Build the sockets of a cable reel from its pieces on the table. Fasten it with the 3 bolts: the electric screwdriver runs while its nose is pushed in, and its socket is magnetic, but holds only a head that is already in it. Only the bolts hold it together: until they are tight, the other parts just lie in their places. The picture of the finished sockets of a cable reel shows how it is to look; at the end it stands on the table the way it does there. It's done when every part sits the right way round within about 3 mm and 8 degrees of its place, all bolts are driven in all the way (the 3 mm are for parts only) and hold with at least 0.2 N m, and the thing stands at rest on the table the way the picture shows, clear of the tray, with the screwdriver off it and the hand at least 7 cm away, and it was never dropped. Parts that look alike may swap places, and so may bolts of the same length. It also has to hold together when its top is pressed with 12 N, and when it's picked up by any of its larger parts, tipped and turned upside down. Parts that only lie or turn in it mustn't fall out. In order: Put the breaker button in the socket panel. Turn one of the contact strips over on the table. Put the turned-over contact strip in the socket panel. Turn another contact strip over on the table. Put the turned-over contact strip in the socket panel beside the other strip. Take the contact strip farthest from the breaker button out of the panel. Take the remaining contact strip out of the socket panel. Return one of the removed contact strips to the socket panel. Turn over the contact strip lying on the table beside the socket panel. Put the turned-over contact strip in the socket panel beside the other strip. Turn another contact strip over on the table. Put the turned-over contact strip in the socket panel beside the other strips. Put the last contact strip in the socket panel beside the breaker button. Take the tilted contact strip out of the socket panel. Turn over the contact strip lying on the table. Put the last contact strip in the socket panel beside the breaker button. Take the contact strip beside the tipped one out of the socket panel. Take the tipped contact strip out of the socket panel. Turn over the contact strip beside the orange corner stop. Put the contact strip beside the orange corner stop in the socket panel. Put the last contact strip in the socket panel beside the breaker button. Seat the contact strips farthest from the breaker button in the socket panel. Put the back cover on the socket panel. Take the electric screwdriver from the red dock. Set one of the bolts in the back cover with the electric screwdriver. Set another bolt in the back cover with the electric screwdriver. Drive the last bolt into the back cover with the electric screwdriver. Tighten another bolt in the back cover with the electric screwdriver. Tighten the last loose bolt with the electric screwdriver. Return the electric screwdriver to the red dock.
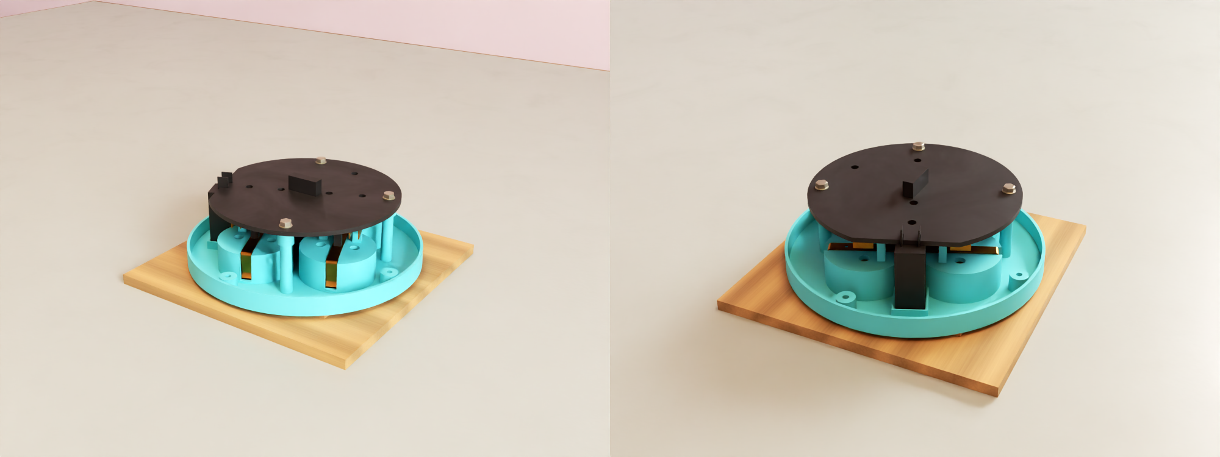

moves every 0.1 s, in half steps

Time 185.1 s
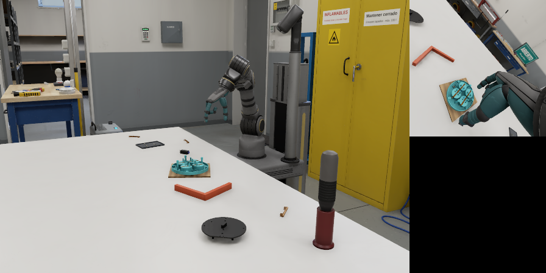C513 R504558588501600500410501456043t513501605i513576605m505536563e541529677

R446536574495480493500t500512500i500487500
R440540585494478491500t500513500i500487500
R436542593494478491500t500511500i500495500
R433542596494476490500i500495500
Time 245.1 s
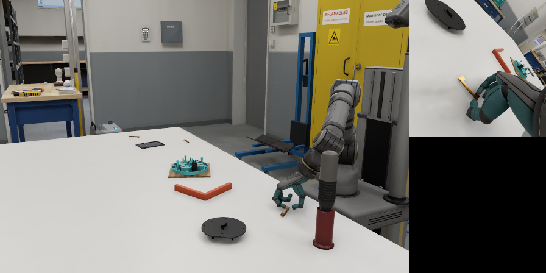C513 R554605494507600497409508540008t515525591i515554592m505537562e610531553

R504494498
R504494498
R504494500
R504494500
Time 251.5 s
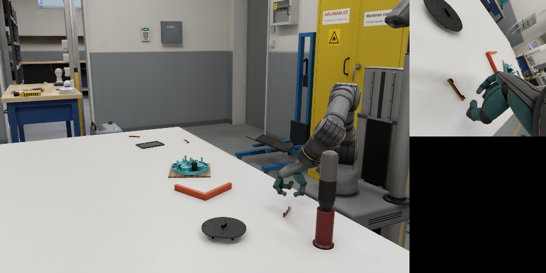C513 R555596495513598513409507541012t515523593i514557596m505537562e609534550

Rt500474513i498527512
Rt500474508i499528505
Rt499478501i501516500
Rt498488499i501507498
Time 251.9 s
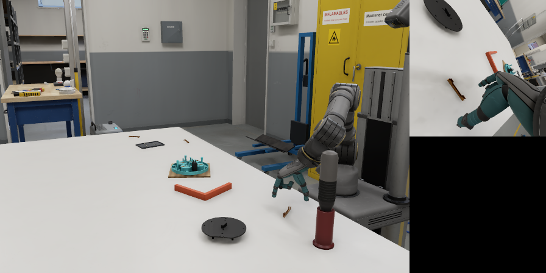C513 R555596495513598513409507541056t514494604i513587604m505537562e609534550

hold
hold
Rt500499500i500501500
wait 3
R499500503496502502500t500505501i500491501
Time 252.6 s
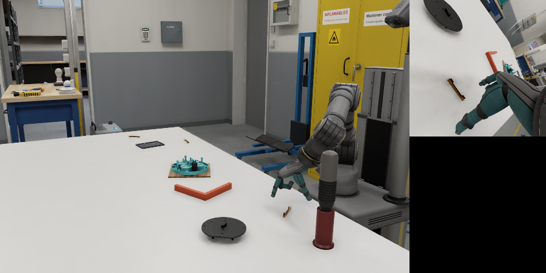C513 R555596495513598513409507541061t513489603i513588604m505537562e609534550

R499502503485508506500t500511501i500485501
R499502503479512511500t500513501i500485501
R502502504475512512500i500487500
R501502502479510511500t500507499i500487500
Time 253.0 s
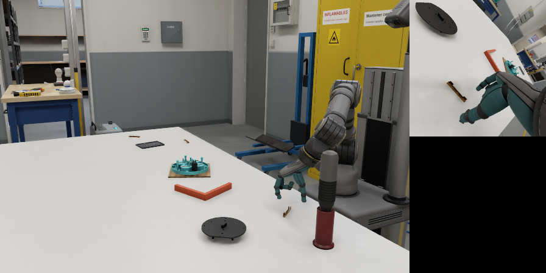C513 R555596495508600501411507546037t513503605i513569605m505537562e610531553

Rt500505499i500488500
R499500503t500509499i500489500
Rt500510500i500495500
Rt500510500i500496500
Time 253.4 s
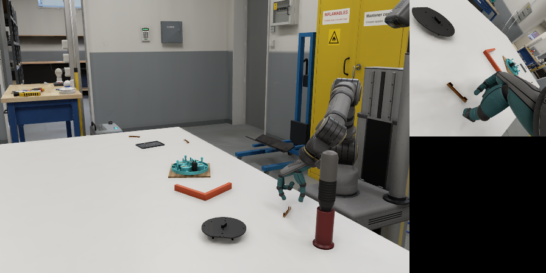C513 R555596495506600497412507547022t513513605i513558605m505537562e611530555

Rt500511500
Rt500503499i500495499
Rt501514497i502483495m500500498
Rt502526491i504472488m500500497
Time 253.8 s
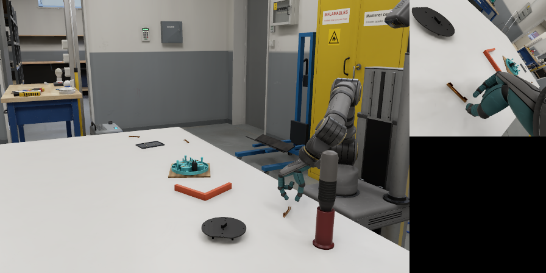C513 R555596495506600497412507547004t514525603i514546602m505537561e611530555

Rt503533485i506471483
Rt499493503i498515505m500500502
hold
Ri497516505
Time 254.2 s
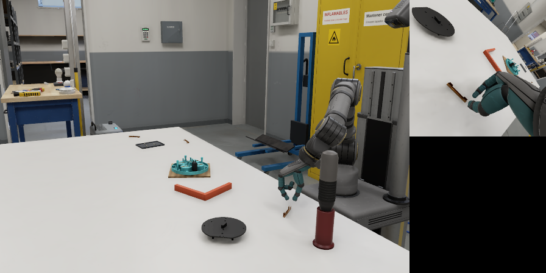C513 R555596495506600497412507547006t513526604i514552605m505537562e611530555

hold
hold
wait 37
R497502499
R496510495
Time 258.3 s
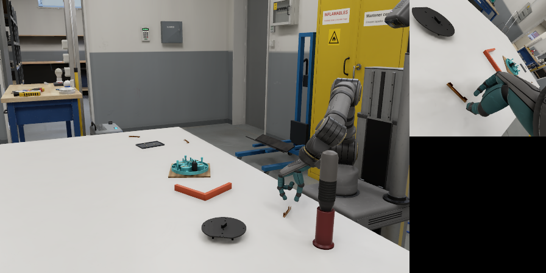C513 R555596495506600497412507547011t513523605i513556605m505537562e611530555

R496520491
R496526491
R499528492
R498524496
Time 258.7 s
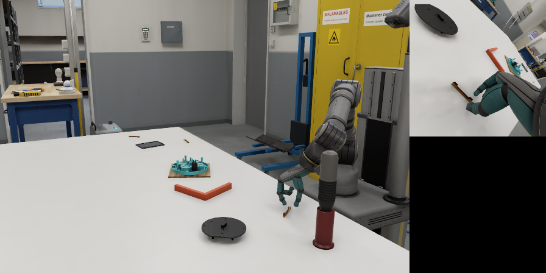C513 R554600494506600497412507547011t513523605i513556605m505537562e610532553

R499518498
R498512501
hold
hold
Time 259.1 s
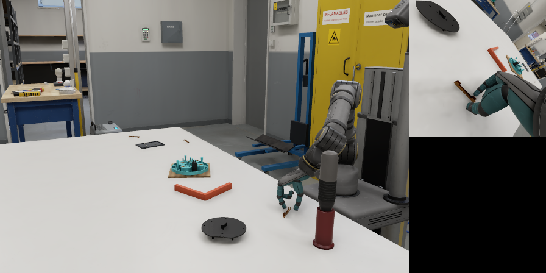C513 R554602493506600497412506547010t513523605i513555605m506537562e610532552

hold
hold
hold
Ri500501501
hold
hold
R500502500
Ri500502500
R500500500
Ri500502500
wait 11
Rt500501500i500499500
Rt500506499i500496499m500500499
Rt500508498i501493498m500500497
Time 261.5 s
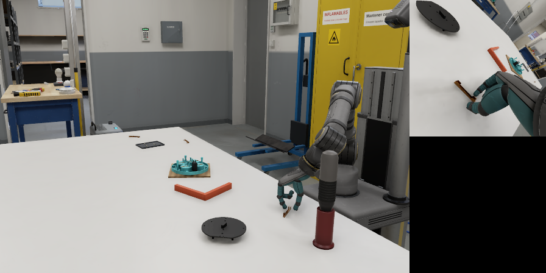C513 R554602493506600497412507547007t513526604i513553605m506537562e610532552

Rt500507498
Rm500500497
Rm500500497
Ri500499500
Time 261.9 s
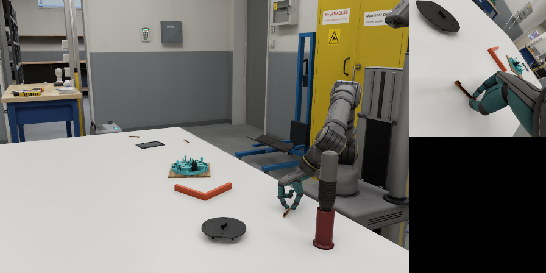C513 R554602493506600497412507547000t513531603i514549603m506537558e610532552

Rm500500497
Rt500501500
Ri500499500m500500498
hold
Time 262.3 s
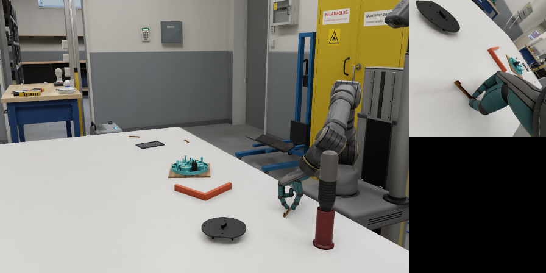C513 R554602493506600497412507547000t513532603i514549604m506537555e610532552

Rt500502500i500498500m500500499
hold
hold
Rt500502499i500497499
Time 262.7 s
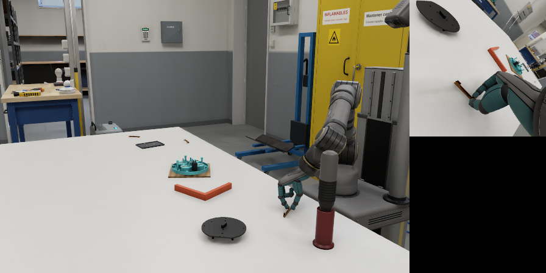C513 R554602493506600497412507547000t513532603i514548604m506537554e610532552

hold
hold
hold
R497498503
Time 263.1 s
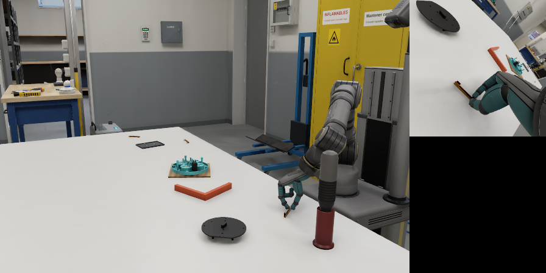C513 R554602493506600497412507547000t513532603i514548604m506537554e610532552

R487498510500494500500
R475496519500486500500
R463496526500480500500
R456496531500474500500
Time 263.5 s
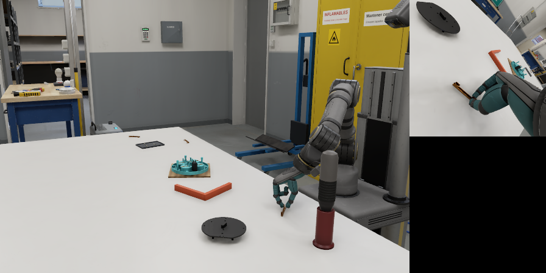C513 R550602496506600497409507540000t513532603i514548604m506537554e610531554

R453496532500472500500
R452496535500472500500
R453496534500472500500
R453498534500472500500
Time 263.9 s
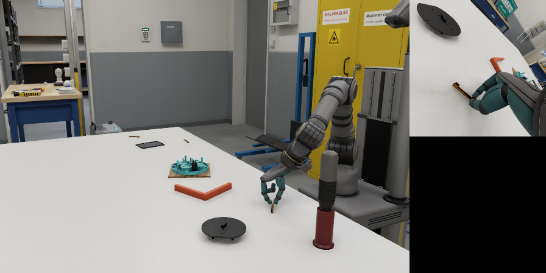C513 R543601501507600499403507525000t513532603i514548604m506537554e609529558

R453500534498470501500
R453502532498472501500
R451500533500472500500
R451500533500472500500
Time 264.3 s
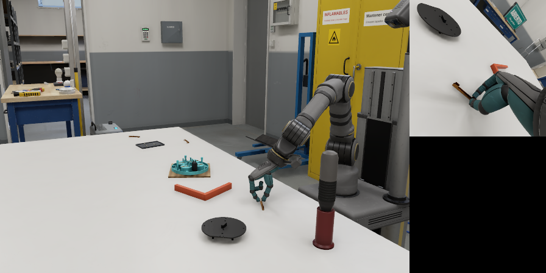C513 R535602506507600500401507508000t513532603i514548604m506537554e608528562

R449500534500472500500
R451500533500472500500
R456500531500474500500
R465502525498478501500
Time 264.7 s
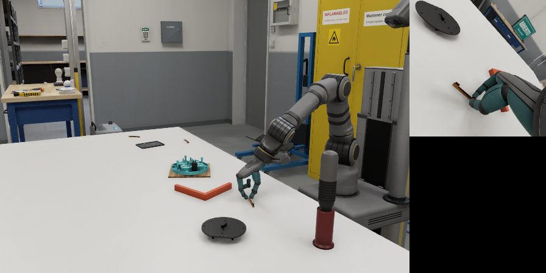C513 R527602511507600501401507492000t513532603i514548604m506537554e605527565

R478502515
Rt501502500
R494500502500498500500
hold
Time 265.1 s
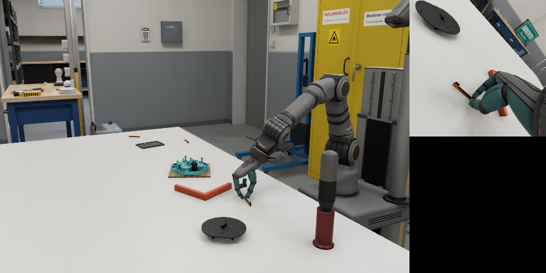C513 R525602513507600501401507488000t513532603i514548604m506537554e604527566

hold
hold
Rt500503499
R501500502
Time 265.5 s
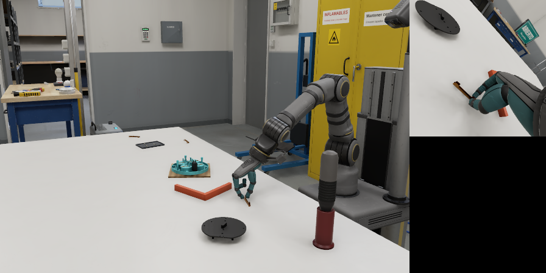C513 R525602513507600501401507488000t513532603i514548604m506537554e604527566

hold
Rt500501500i500499500
Rt501500500
Rt500499500i500501500
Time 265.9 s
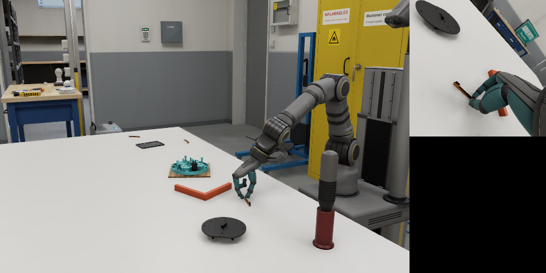C513 R525602513507600501401507488000t513532603i514548604m506537554e604527566

Rt500498500i500502500
Rt500498500i500503500
Rt500497500i500503500
Rt500495501i500503501m500500502
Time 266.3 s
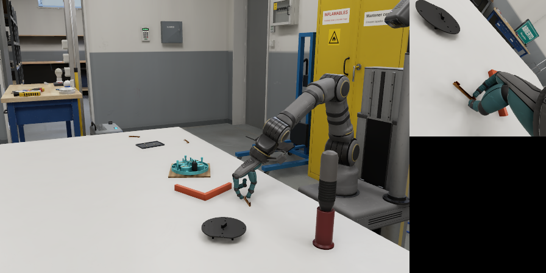C513 R525602513507600501401507488003t513529603i514551604m506537554e604527566

Rt500495501i499503501m500500504
Rt500495501i499503501
hold
Ri500502500m500500502
Ri500502500
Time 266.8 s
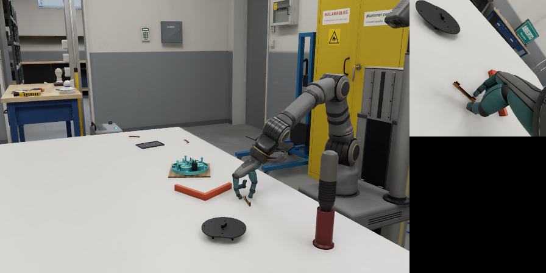C513 R525602513507600501401507488010t513524604i513554605m506537559e604527566

Ri500502500m499500502
hold
Rm500500502
hold
hold
hold
Ri499500500
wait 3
R498498501503500501500t500502500i500499500m500500501
R498494501512500502500t500507499i501494499
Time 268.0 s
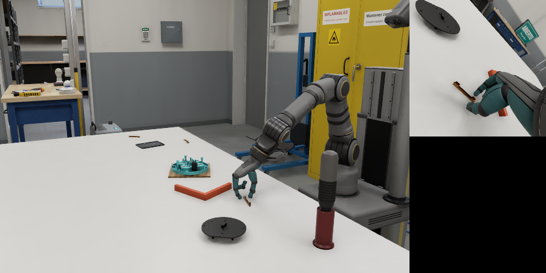C513 R525602513506600502401507488009t513524604i513555605m506537562e604527566

R500488500523500504500t501516495i502485495m500500498
R500482500535500507500t502523491i504478491
R499480503544500508500t499494501i499505502m500500501
R499480503549500508500t499489503
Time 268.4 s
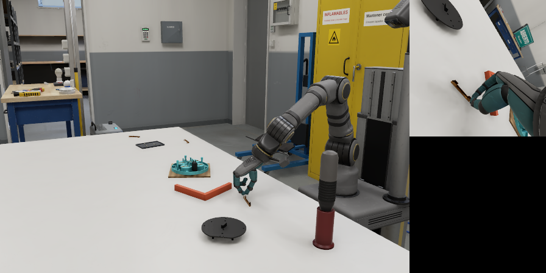C513 R525599514503598522401505489000t513532602i514547604m506537561e604529562

R499480503547500509500
R500482500536500509500
R500486500526500507500
hold
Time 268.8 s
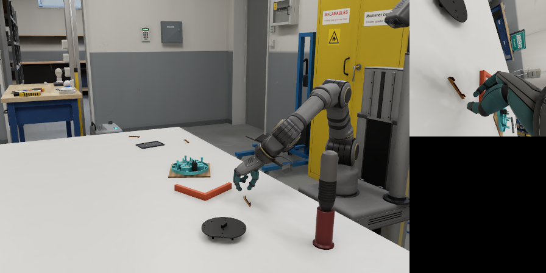C513 R524597514499592540401503490008t512525604i513553605m506537562e603531557

hold
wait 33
Rt500501500i500499500
R501500491500498500500t501504499i501496499
R502504480500496500500t501510497i502490497m500500498
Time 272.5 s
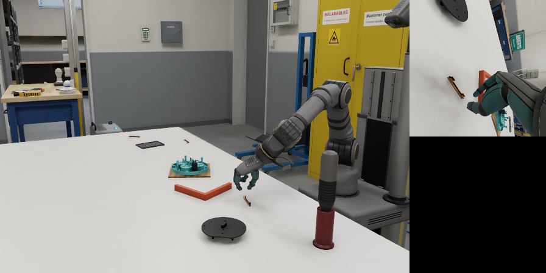C513 R525596514498591542401503490006t513526604i513552605m506537562e603532556

R504506466500494500500t502516495i503484494m500500497
R504508457500494500500t501515495i502486494
R506508452500494500500t499493503i498509503m499500500
R508508449500494500500i498509503m500500502
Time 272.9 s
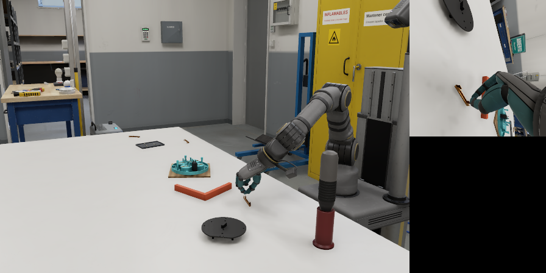C513 R525597508497590543401503487000t513534602i514544603m505537560e602534552

R508512456500494500500t500493502m500500502
R506518467
R502522480t500499500i500501500
R500522489
